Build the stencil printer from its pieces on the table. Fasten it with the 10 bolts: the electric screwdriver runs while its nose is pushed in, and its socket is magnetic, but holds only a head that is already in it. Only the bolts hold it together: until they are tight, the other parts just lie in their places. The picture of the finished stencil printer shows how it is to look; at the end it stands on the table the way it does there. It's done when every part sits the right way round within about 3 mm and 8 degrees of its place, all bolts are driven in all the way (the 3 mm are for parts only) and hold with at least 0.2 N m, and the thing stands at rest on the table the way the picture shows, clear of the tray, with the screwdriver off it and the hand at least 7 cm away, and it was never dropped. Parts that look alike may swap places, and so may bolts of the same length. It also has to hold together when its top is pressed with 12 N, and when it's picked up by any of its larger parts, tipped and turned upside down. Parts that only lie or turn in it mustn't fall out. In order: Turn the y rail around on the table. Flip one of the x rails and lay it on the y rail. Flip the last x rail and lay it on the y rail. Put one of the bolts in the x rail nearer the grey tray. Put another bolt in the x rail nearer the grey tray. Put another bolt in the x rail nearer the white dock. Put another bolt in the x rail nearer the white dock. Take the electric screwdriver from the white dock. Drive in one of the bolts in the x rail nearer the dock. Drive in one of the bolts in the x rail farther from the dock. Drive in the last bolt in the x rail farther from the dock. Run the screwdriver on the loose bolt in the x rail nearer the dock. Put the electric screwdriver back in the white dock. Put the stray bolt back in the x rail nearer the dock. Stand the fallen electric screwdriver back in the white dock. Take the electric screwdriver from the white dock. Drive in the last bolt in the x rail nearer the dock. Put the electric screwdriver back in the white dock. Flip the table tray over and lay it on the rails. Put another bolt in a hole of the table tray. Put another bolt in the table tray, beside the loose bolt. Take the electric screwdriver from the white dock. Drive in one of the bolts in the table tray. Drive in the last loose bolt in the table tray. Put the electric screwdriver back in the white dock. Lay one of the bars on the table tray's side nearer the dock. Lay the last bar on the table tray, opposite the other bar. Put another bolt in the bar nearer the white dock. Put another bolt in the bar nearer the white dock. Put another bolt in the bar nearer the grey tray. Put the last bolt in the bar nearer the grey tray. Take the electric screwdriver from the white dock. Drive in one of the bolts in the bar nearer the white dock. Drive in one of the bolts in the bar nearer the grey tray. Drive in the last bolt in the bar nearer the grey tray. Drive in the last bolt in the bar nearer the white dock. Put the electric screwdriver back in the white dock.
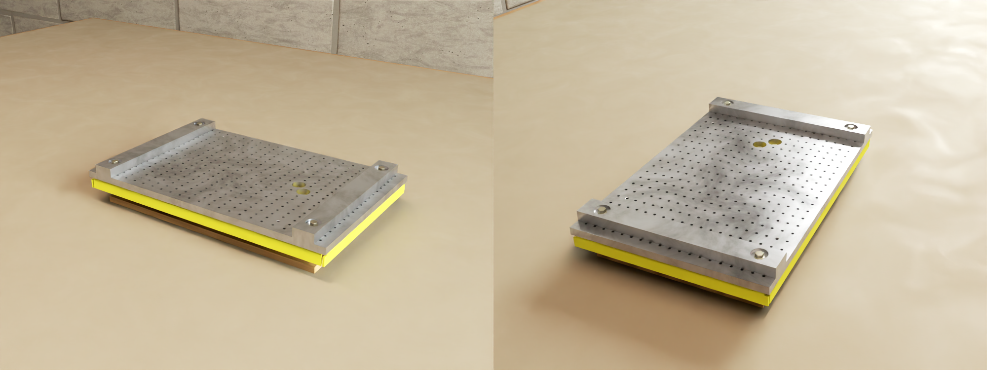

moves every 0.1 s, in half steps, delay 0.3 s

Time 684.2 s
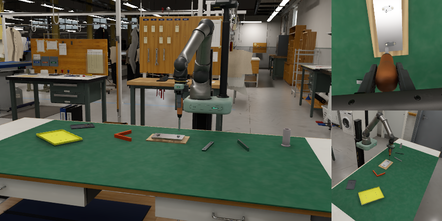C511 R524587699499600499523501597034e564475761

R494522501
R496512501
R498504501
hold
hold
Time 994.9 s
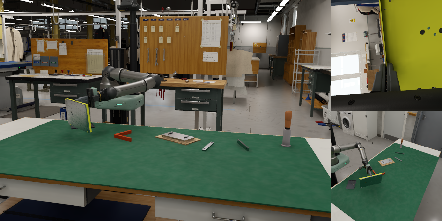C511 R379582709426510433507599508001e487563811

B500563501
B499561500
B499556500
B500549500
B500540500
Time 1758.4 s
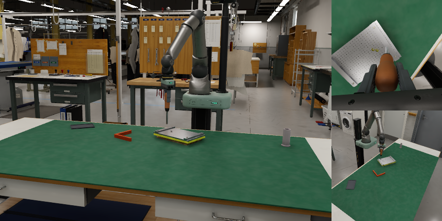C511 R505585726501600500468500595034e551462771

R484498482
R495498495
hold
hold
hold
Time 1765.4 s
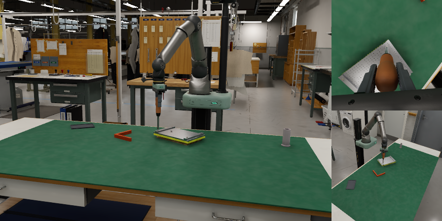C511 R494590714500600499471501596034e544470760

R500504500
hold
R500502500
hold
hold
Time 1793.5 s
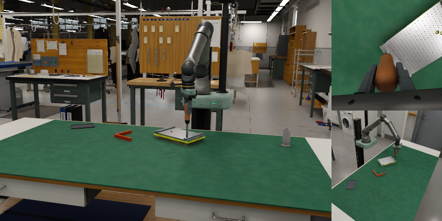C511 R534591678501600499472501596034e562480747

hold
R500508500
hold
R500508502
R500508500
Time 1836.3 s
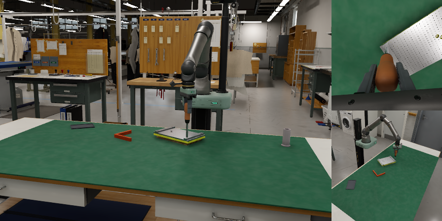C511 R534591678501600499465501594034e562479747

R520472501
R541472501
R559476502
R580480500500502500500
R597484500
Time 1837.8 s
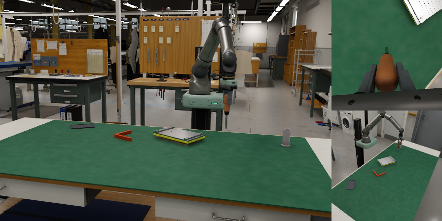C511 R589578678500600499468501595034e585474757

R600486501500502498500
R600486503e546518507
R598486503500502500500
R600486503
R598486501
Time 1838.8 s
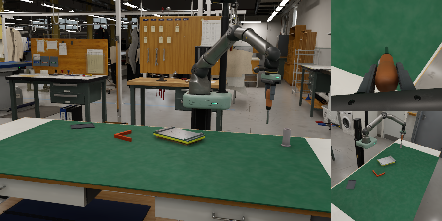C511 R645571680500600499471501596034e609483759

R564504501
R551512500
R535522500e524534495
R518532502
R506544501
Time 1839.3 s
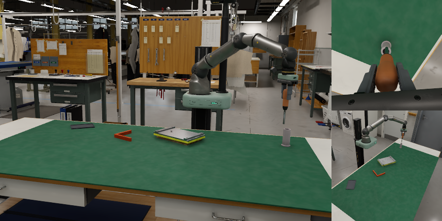C511 R666572680500600499471501596034e618495756

R500550500
R500556500
R500558500
R498556500
R500550500
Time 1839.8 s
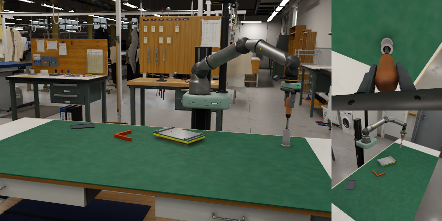C511 R670584680501600499471501596034e622502755

R500538502
R500528500
R500518500
R500512502
R500508502
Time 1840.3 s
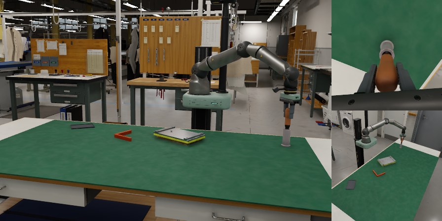C511 R670597680501600499471501596034e624507753

R500504500
R500502500
hold
hold
hold
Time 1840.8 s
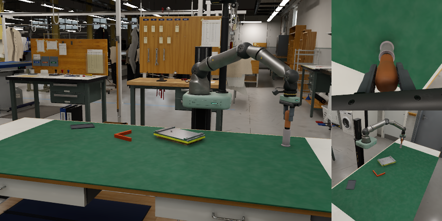C511 R670600680501600499471501596034e624509752

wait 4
R500502500502502500523
hold
R500502500500500500500
hold
R500496500
R500486500
R500472500
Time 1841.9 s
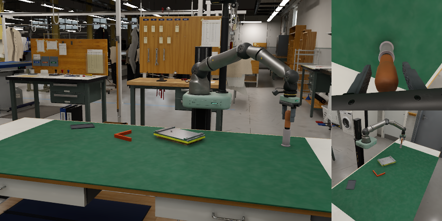C511 R670601680501600499472501596057e624510752

R500450500
R499432498
R500424498e495472511
R500432500
R501450502
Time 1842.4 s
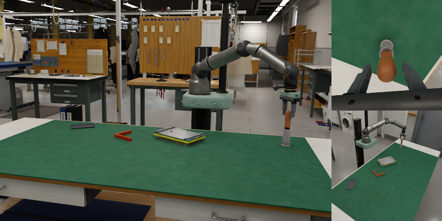C511 R670592680501600499472501596057e623506753

R500470500
R500486498
hold
hold
hold
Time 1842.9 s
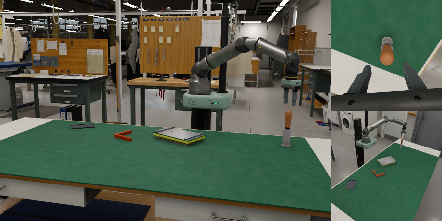C511 R670578680501600499472501596057e621500755

hold
hold
hold
hold
hold
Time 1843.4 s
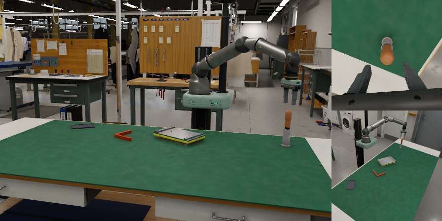C511 R670578680501600499472501596057e621500755

hold
hold
hold
hold
hold
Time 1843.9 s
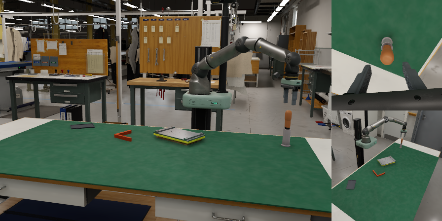C511 R670578680501600499472501596057e621500755

done
